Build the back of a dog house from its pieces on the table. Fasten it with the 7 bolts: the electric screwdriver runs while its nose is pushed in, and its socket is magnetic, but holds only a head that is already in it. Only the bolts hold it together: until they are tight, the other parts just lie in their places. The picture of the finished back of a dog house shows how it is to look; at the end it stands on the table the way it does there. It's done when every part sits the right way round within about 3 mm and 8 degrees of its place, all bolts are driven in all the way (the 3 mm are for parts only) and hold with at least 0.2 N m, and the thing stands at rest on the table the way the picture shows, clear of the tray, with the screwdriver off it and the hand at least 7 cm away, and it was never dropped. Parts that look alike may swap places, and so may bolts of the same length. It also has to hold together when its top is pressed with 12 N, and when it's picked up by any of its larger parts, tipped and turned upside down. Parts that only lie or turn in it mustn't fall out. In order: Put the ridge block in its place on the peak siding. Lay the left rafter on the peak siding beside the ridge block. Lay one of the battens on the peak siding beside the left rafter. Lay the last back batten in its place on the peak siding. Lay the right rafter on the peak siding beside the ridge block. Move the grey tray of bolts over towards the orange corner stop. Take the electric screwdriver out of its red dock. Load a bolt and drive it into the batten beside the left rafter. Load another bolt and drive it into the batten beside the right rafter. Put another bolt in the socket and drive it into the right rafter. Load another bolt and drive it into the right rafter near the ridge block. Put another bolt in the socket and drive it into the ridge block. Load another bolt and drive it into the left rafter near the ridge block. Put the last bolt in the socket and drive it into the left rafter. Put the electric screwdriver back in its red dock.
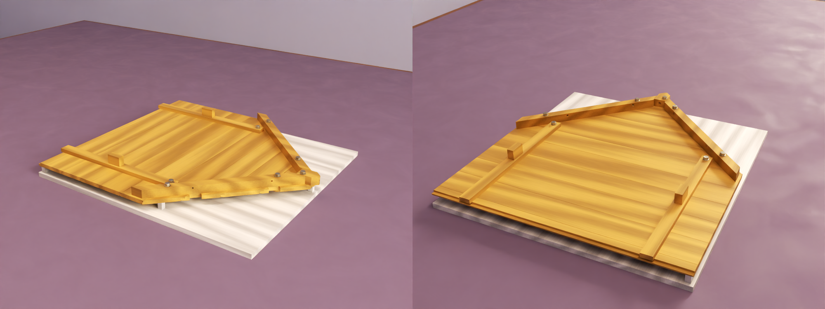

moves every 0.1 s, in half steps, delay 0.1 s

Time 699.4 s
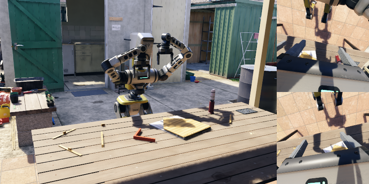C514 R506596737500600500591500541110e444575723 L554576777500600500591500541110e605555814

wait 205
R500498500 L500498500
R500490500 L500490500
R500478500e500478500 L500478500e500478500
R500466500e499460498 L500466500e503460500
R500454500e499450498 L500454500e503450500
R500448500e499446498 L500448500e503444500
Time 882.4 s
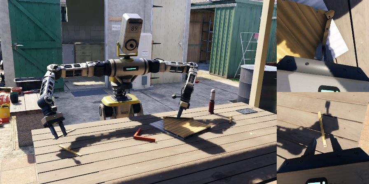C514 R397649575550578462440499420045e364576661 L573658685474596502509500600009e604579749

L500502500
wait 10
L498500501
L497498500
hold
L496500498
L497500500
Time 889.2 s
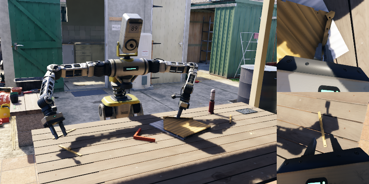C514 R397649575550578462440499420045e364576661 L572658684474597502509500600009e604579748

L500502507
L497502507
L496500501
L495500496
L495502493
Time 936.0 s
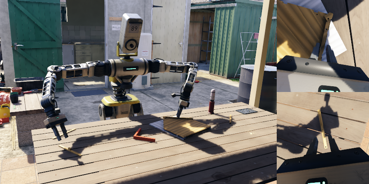C514 R400652573543585468440500420034e366577656 L572654685474596502509500600023e604578750

R535530473521502529500 L491422504500488497506
R528528480516500523500 L493414507500486497500
R518526487510500515500 L493412510499484496504
R509524491505500507500 L491414509499482496500
R504518495501500502503 L490414510502482496503
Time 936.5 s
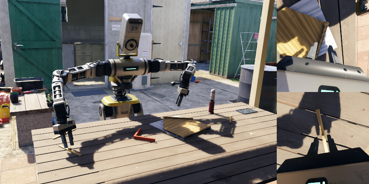C514 R409659567522596484440500420029e379581641 L570632686477597499497500600036e604574756

R503512498 L488414511502482496500
R503508500500500500495 L486418512502482496500e498476504
L488426511500484497500
R500500500500500500473 L491438509500486497500
L496458508500490497500
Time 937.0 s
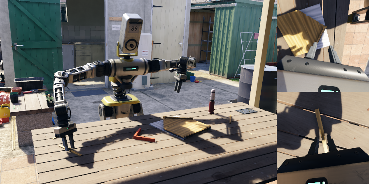C514 R409663566521597485440501420028e381583639 L567609689482598496480500598039e603569758

L498478504502494499500
L498492501
hold
hold
hold
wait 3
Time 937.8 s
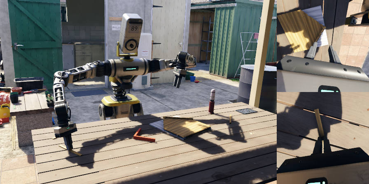C514 R409663566521597485440500420007e381583639 L567603691483598496475500597039e603567757

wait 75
R500498500
R500492500
R501484502500498500500
R505474511500494500500
R511462522501486502500
R519452538501476502500
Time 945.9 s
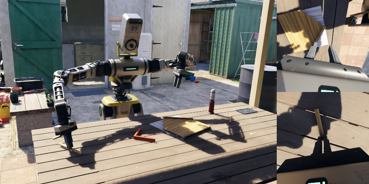C514 R410659567521597485441500419007e379581640 L567603690483598496475500597039e603567757

R528448554501470502500
R535448563501466502500
R537448567502464503500
R539446568502464503500
R539446568503466500500
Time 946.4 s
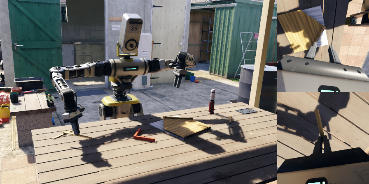C514 R418645582522597492467499406007e372577648 L567603691483598496475500597039e603567757

R540446567503468500500
R542446566501470502500
R542446566501470502500
R542446566501468502500
R540448567502468503500
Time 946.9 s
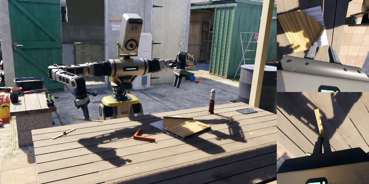C514 R429630600522598498497499400007e368575654 L567603691483598496475500597039e603567757

R539446568502470503500
R538446571501468502500
R537446569501466502500
R536450568501466502500
R535454563501464502500
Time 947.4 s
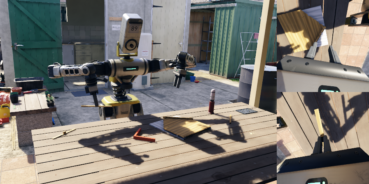C514 R439615620518598505527499404007e368573653 L566603691483598496475500597039e603567757

R529456555501466502500e517482478
R522462545501470502500
R518474532500478500500
R510484517500486500500
R504492509
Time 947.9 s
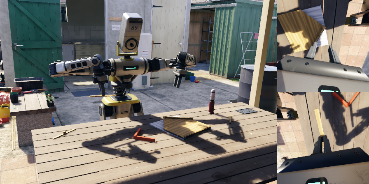C514 R447604634515598509555500416007e372570648 L567603691483598496475500597039e603567757

hold
hold
hold
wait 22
B495500500
B484500500
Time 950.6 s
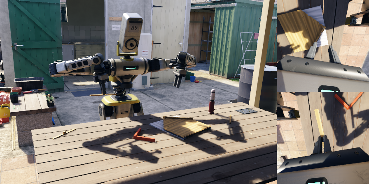C514 R447603635515598510556500417007e372569648 L567603691483598496475500597039e603567757

B470500500
B458500499
L500498503 B450500499
B444500500
B440500500
